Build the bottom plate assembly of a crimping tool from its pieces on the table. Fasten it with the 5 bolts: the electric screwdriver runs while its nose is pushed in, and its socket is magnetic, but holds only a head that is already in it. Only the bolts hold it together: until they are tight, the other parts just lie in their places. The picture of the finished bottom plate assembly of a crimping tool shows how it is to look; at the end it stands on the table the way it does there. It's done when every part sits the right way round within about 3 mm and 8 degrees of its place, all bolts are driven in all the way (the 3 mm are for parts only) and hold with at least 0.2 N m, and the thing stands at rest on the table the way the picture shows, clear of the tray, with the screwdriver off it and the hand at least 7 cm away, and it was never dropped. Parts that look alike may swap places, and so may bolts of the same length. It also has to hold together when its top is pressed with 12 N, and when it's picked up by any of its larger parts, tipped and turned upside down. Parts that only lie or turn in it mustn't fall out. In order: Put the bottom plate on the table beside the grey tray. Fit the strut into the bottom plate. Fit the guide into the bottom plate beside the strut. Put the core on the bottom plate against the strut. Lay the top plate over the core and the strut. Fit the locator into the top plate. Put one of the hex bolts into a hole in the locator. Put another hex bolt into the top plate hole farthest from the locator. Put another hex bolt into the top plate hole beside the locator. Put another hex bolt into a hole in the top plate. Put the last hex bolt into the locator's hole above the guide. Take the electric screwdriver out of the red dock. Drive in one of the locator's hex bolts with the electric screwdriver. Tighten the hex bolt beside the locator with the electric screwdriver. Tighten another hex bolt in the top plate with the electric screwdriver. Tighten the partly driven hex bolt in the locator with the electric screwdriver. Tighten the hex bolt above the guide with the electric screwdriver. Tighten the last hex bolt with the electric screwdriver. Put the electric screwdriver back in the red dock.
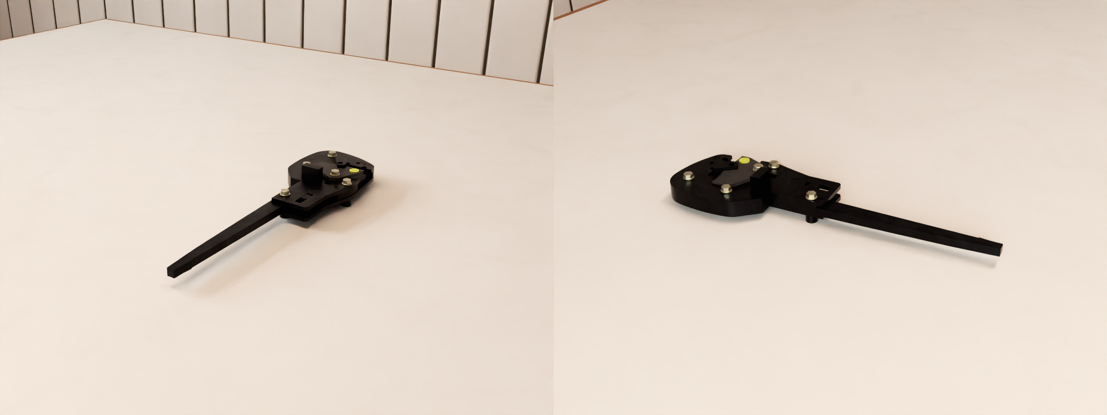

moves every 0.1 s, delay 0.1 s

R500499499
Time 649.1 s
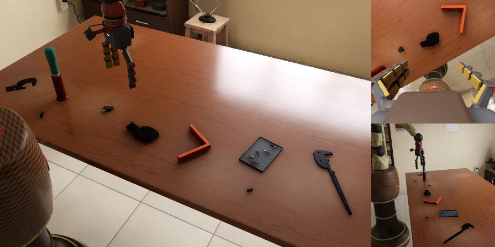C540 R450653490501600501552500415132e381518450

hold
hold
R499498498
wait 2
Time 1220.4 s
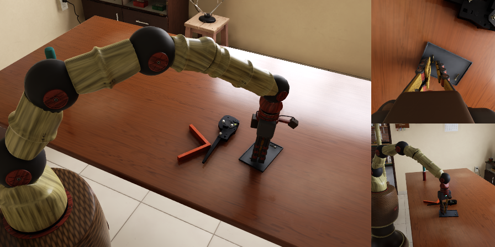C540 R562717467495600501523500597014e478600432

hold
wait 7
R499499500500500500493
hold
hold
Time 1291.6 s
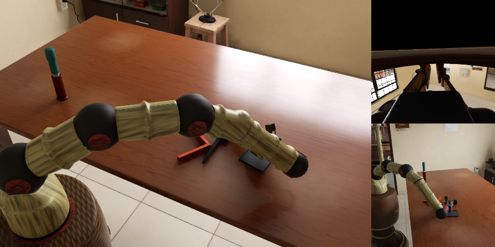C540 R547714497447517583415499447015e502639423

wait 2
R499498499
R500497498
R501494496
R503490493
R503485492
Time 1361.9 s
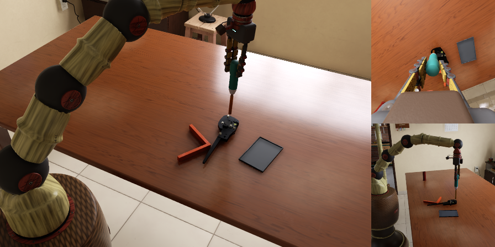C540 R543664519498600502552503415036e462589452

R495499497
R497501497
R499501498
R500500499
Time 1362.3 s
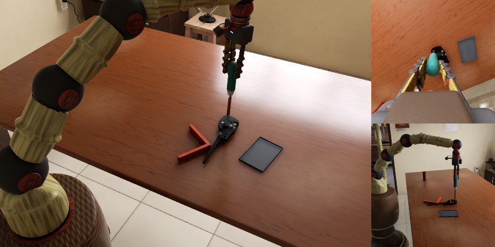C540 R542665518498600502552503415036e461588451

R499499499
hold
R498499498
hold
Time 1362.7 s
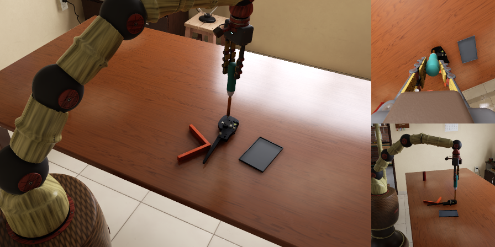C540 R542665519499600502552503415036e461588451

hold
hold
hold
hold
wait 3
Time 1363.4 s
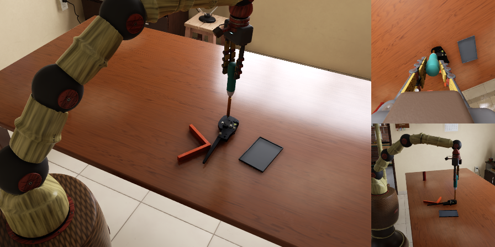C540 R542665519499600502552503415036e461588451

R499500499
R499501499
R499503499
R499504499
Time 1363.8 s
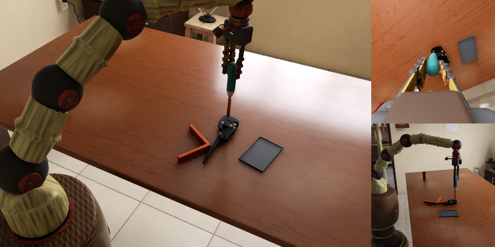C540 R542666519499600502552502415036e461588452

hold
R499503498
R499502498
R499504498
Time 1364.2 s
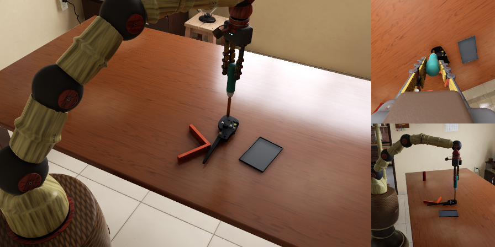C540 R542667519499600502553502415036e461588452

hold
R499504499
R499504499
R499505499
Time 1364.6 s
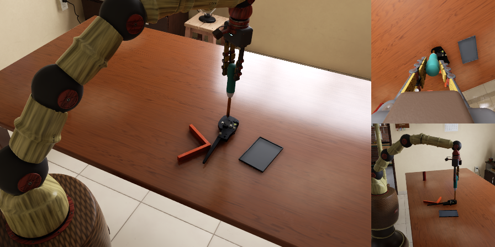C540 R542667519499600502552502415036e461588452

hold
hold
R499505498
hold
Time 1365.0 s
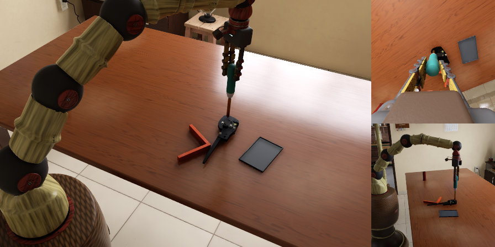C540 R542667519499600502553502415036e461588452

R499505498
hold
R499505499
R499506499
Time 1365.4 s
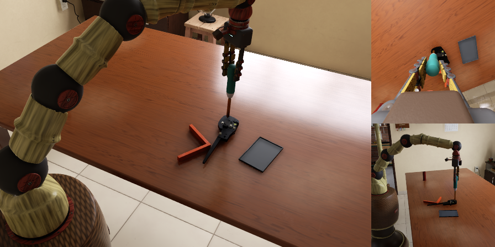C540 R542667519499600502553502415036e461588452

hold
hold
R499505498
hold
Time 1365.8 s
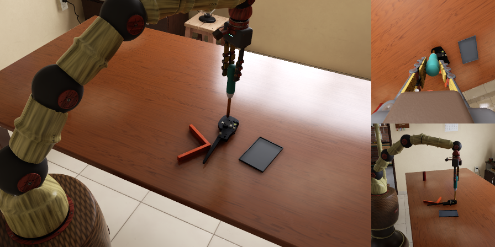C540 R542668519499600502553502415036e461589452

hold
hold
hold
R499505498
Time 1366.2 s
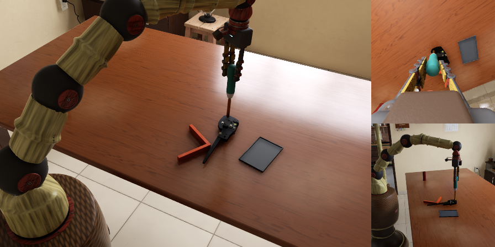C540 R542668519499600502553502415036e461589452

hold
hold
R499505499
R499506499
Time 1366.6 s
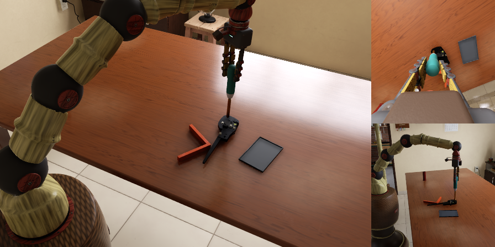C540 R542668519499600502553503415036e461589452

hold
hold
hold
hold
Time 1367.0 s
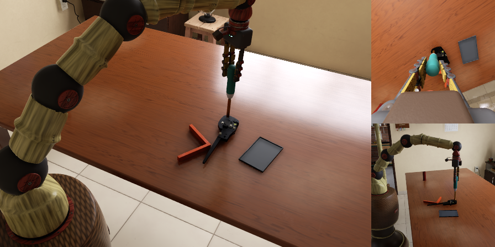C540 R542668519499600502553502415036e462589452

hold
hold
hold
R499505498
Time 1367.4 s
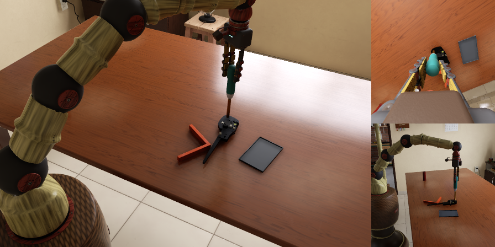C540 R542668519499600502553502415036e462589452

hold
R499506498
hold
hold
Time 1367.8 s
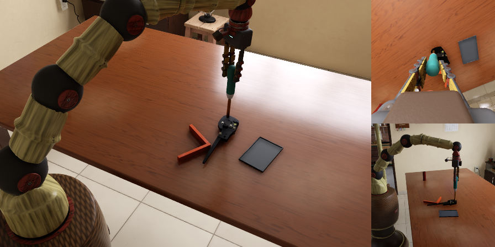C540 R542669519499600502553502415036e461589452

hold
hold
hold
hold
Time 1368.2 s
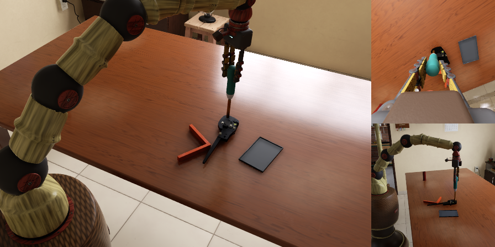C540 R542669519499600502553502415036e461589452

hold
R499505499
hold
hold
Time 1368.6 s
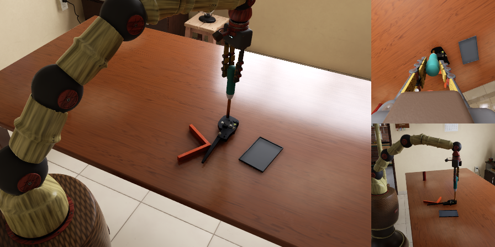C540 R541669519499600502553502415036e462589452

hold
hold
R499505498
R500502496502500501500
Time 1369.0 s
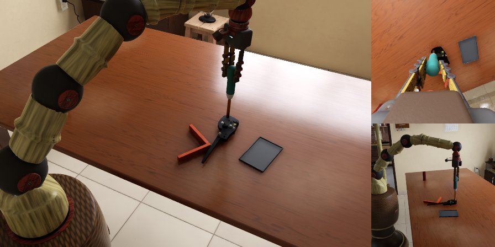C540 R542669519499600502553502415036e462589452

R501499495503500502500
R502495495503500502500
R501493496
R500491497502500501500
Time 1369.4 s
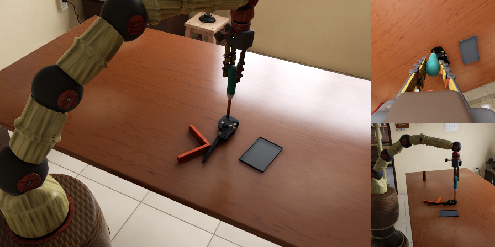C540 R542668518497600504553505415036e462588451

R499489497
R499488498
hold
hold
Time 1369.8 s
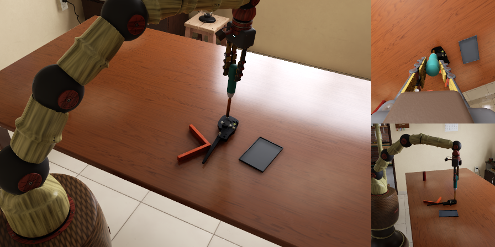C540 R542665517496600506553507415036e462587450

hold
hold
hold
hold
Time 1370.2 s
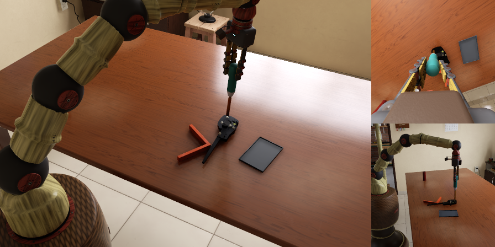C540 R543665517496600506553507415036e462587450

hold
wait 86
R500495498
R500493497
R500491493
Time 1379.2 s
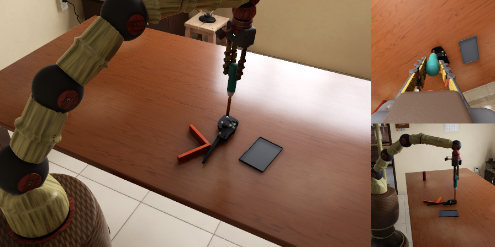C540 R543665517496600506553507415036e462587450

R501491487499500499500
R503492480498500499500
R505495476498500499500
R506497477498500499500
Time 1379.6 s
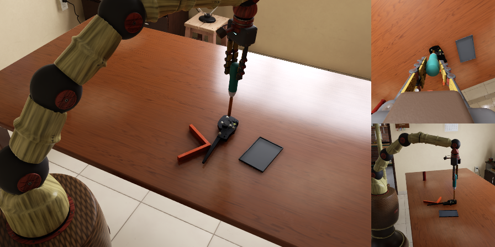C540 R543663512497600504553505415036e461584446

R504498481
R501498489
R500497495
hold
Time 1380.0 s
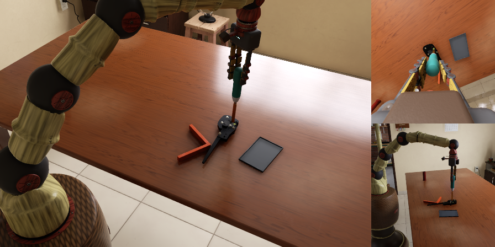C540 R545663506498600503553503415036e461583444

hold
hold
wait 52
R498498498
R495499496
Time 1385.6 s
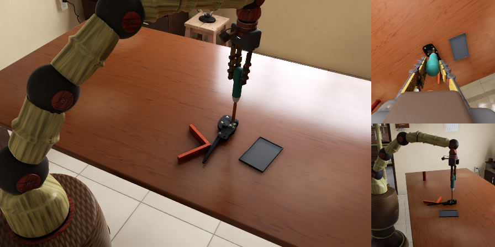C540 R545663506498600503553503415036e460583444

R493500495500501499500
R492501495
R494501496
R497500498
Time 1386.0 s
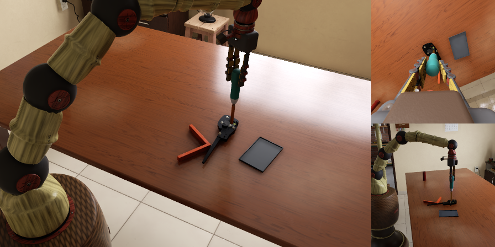C540 R542664504499600502552503415036e458581443

R499501498
R500501499
R500500498
hold
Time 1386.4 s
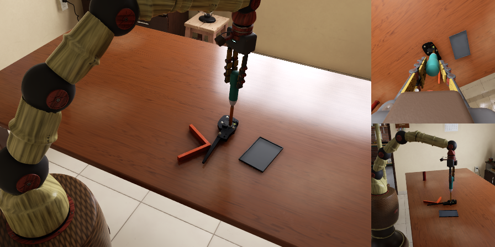C540 R542665504499600502552503415036e458581443

R499498498
hold
hold
hold
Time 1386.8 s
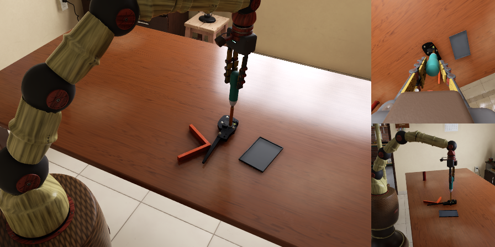C540 R542666504499600502552503415036e458581443

hold
hold
hold
hold
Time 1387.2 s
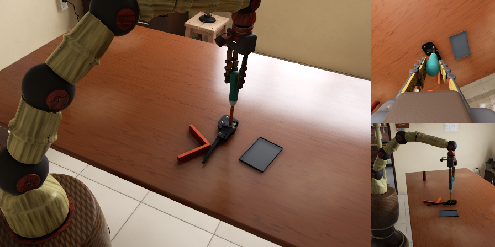C540 R542666504499600502552503415036e458581443

hold
R500499498
R500502498
R499505498
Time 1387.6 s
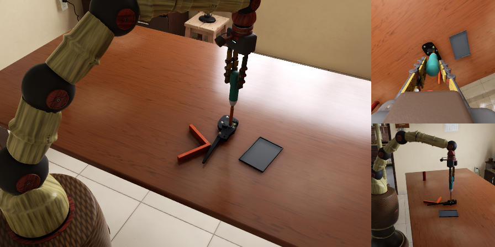C540 R542666504499600502552503415036e458581443

R499505499
R499507499
hold
hold
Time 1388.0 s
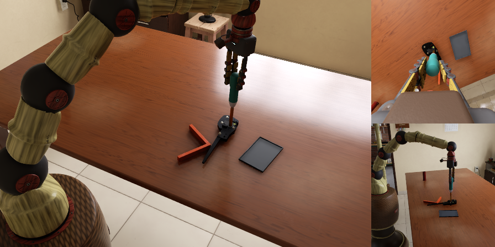C540 R542667504499600502552502415036e459581443

R500505498
R499505498
R499506498
hold
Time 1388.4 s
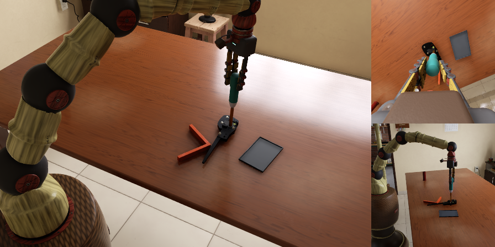C540 R542667504499600503552503415036e459582443

hold
hold
hold
R499506499
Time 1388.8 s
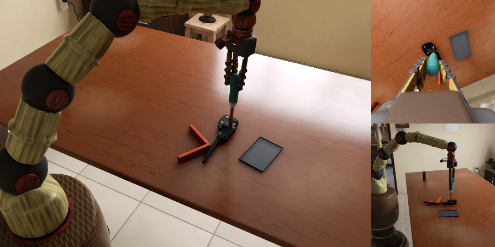C540 R542668504499600502552503415036e459582443

hold
hold
hold
hold
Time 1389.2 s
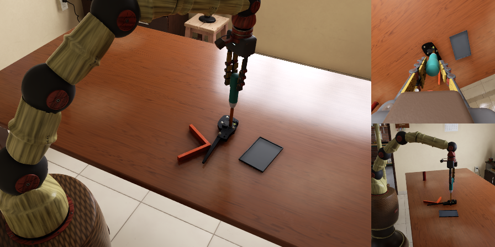C540 R542668504499600502552502415036e459582444

hold
R499505498
hold
R499505498
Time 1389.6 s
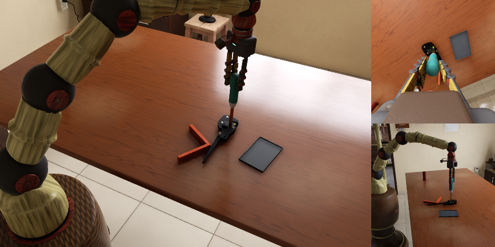C540 R542668504499600502553502415036e459582444

hold
hold
hold
R498504498
R496502499500500499500
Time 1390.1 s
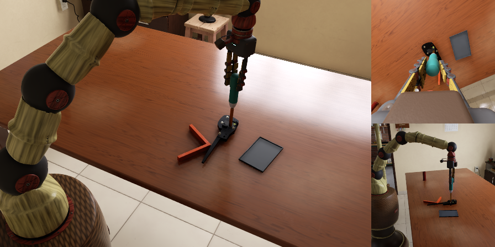C540 R542668504499600502552503415036e459582443

R495498499499500497500
R494494499499500497500
R495492499499501498500
R497491498500501499500
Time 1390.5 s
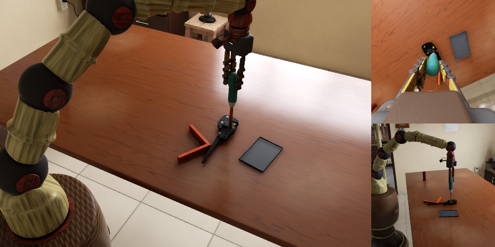C540 R541667505503600502552500415036e455579443

R499489497
R499489497
hold
hold
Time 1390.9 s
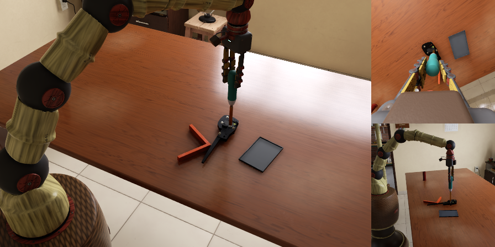C540 R540665504503600502551500414036e455578442

hold
hold
hold
hold
hold
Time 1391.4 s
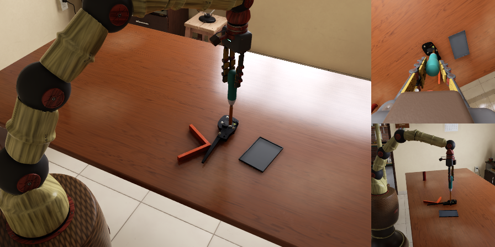C540 R540665504503600501551500414036e455578442

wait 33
R501496498
R502494498
R507492496500500501500
R513493494501500502500
R516495493501500503500
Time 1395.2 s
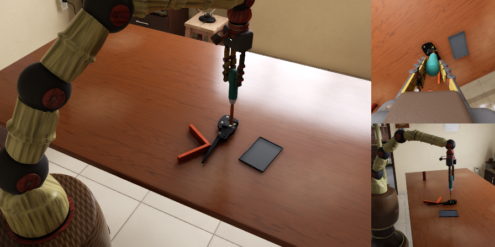C540 R542663504502600501551500414036e457580442

R513497494501500503500
R508497496
hold
hold
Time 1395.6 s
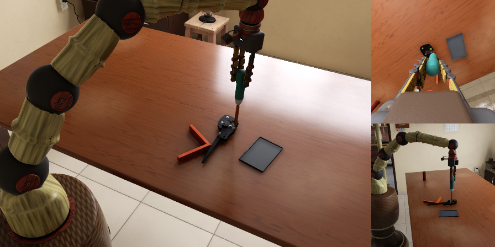C540 R548663502499600503551503414036e461583443

R499497499
hold
hold
hold
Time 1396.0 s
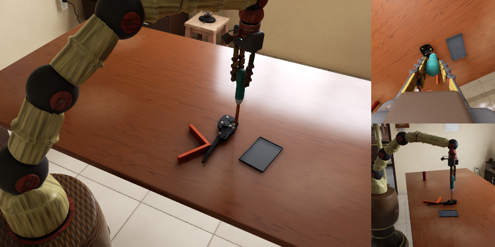C540 R547663502499600502551503414036e461583443

hold
hold
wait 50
R498498497
R495499496500499500500
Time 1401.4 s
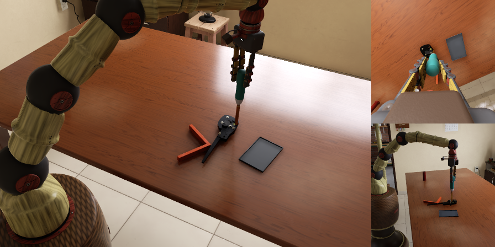C540 R547663502499600503551503414036e461583443

R494500495
R493501495
R495501496
R498500497
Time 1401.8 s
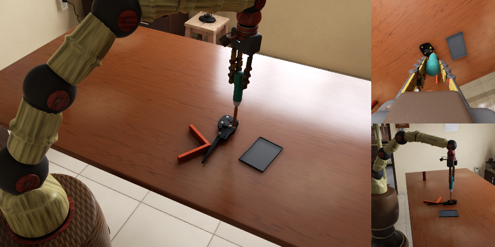C540 R545664501499600502552503415036e459581441

R500500498
R500501498
hold
R500498499
